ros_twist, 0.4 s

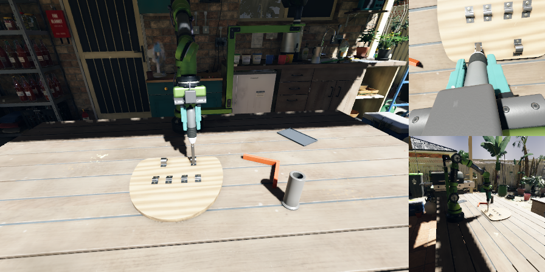R 354 22 171, 15 1 -99, 7 -100 0, 32. Camera 906 29 422, -88 5 -47, 7 100 -2

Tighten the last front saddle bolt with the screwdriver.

twist: {linear: {x: 0.002, y: 0.003, z: 0.001}, angular: {x: 0.00, y: 0.00, z: 0.00}}
gripper: {position: 0.000}
